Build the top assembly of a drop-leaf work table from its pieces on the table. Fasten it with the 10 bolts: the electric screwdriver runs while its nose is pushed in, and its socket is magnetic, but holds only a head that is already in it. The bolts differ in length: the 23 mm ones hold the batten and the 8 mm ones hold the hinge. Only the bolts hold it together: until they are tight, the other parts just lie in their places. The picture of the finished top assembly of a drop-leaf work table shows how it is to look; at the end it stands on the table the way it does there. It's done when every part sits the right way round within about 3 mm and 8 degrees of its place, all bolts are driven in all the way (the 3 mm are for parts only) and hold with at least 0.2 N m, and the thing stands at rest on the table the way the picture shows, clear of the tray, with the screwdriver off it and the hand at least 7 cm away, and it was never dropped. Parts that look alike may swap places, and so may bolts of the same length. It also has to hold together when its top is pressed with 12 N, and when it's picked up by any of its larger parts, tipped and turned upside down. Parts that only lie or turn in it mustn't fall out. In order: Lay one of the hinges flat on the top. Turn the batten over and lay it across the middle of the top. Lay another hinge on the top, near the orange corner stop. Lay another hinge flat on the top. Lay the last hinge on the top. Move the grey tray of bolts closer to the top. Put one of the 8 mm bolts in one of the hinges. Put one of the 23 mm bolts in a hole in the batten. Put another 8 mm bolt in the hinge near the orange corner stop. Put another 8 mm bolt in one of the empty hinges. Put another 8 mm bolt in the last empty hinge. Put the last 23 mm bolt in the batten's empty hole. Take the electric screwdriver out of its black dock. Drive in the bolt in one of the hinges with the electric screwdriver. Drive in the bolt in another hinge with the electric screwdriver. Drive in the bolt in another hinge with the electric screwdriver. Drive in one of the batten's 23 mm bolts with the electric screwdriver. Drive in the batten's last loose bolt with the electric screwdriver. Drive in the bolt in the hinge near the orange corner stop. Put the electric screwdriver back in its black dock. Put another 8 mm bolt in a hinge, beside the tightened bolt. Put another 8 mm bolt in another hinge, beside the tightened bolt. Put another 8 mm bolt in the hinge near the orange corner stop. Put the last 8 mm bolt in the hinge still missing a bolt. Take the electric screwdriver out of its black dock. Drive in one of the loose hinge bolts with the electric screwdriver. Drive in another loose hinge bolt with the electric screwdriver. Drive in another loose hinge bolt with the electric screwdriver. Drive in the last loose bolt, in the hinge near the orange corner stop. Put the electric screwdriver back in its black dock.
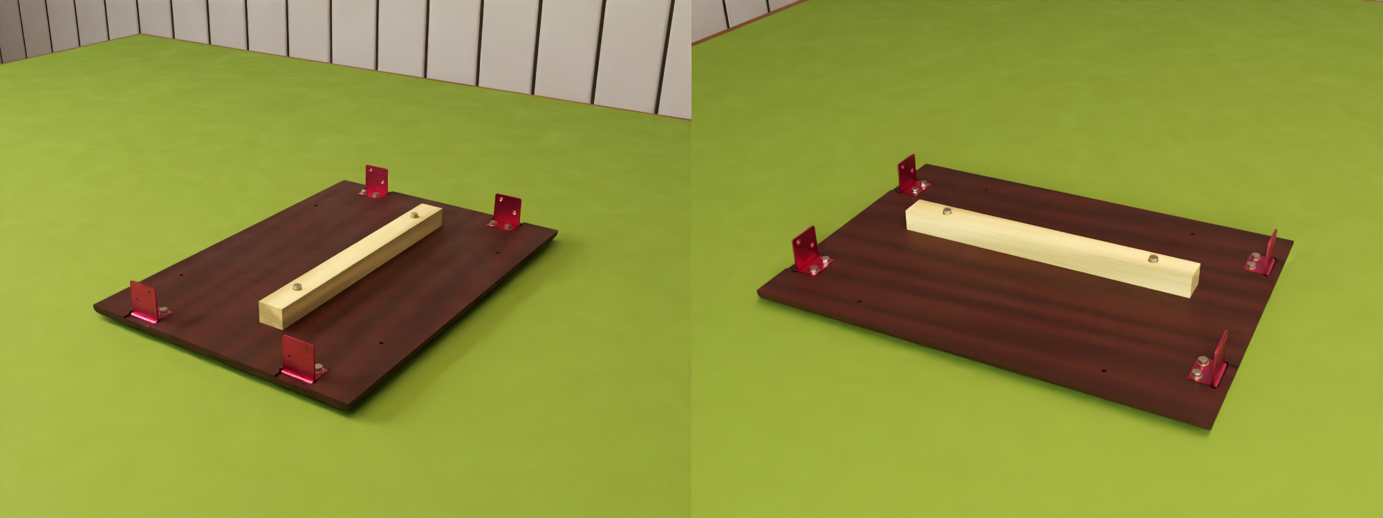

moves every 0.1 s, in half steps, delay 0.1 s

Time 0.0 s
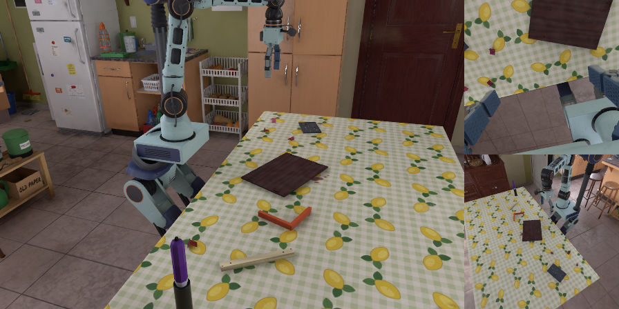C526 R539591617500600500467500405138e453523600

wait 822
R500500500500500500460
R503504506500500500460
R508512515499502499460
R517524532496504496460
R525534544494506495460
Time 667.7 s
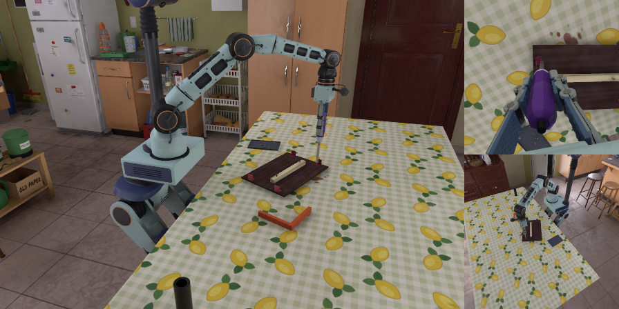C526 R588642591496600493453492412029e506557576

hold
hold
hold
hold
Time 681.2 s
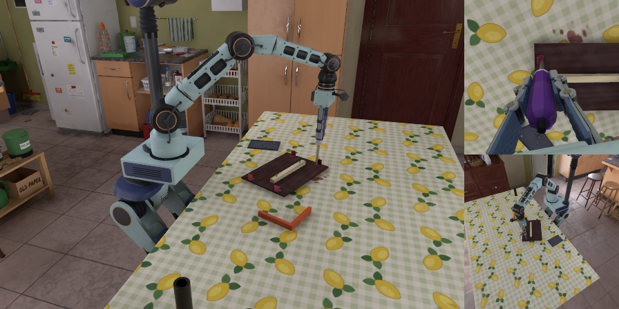C526 R587646590497600499452498412029e506555573

hold
hold
R500510500
R500512500
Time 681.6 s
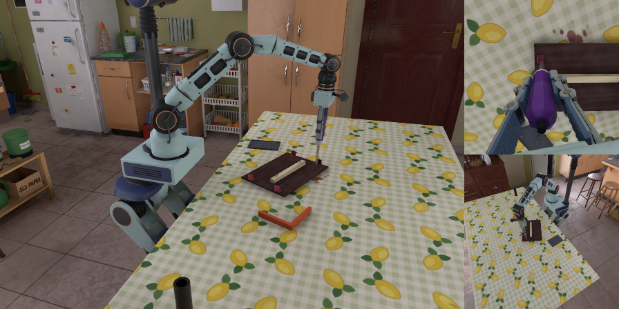C526 R587646590497600499452498412029e506555573

hold
hold
hold
R500512500
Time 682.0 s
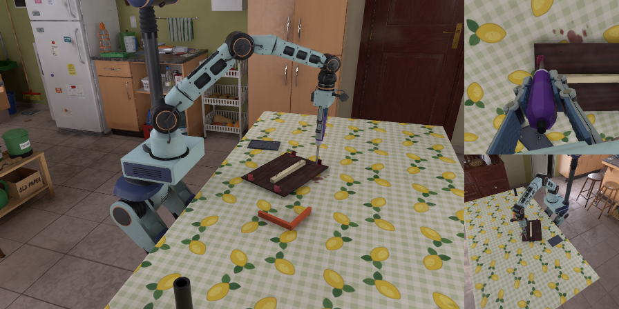C526 R587646590497600499452498412029e506555573

hold
hold
R500512500
hold
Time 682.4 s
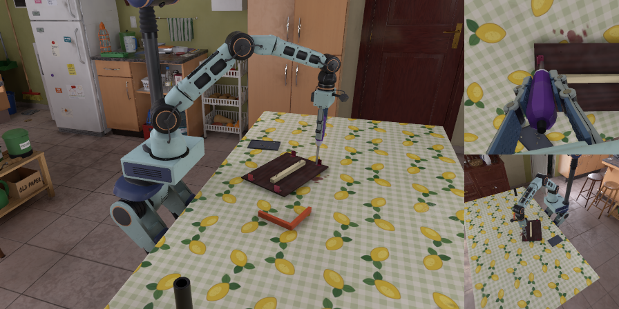C526 R587647590497600499452498412029e506555573

hold
hold
hold
R500512500
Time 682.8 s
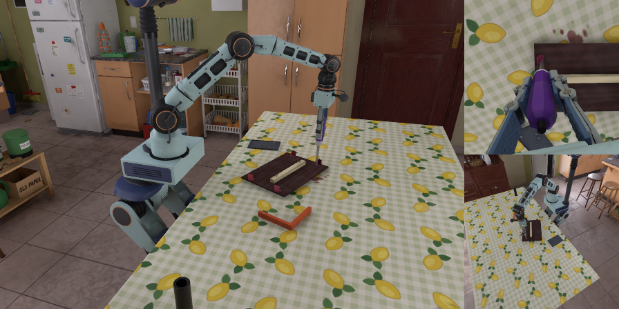C526 R587647590497600499452498412029e506555573

hold
hold
hold
R501512499
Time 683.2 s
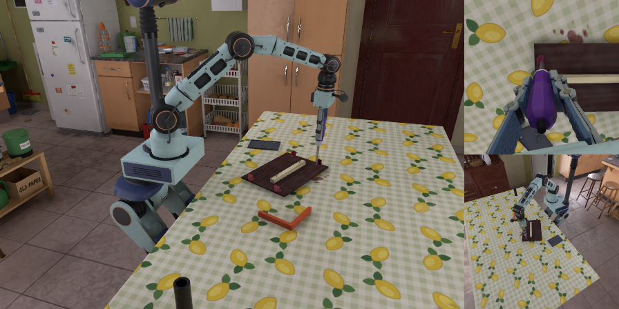C526 R587647590497600499453498412029e505555574

hold
hold
hold
hold
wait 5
